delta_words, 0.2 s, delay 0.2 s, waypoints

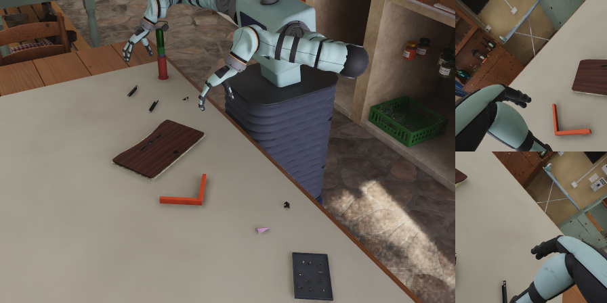R -351 813 1742, 0 100 1, -87 1 -49, 81, tips 13 -10 103, 18 89 104, 3 90 105. L -30 704 1201, 0 100 1, 88 -1 48, 81, tips 13 10 103, 18 -89 104, 3 -90 105. Base. Camera 1003, 0 59 80, 100 0 0

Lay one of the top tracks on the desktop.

R right 1 up 1 near 2 tipaway 0t500500500i500500500m500500500 L right 2 down 1 near 3 tipaway 0 B500460499
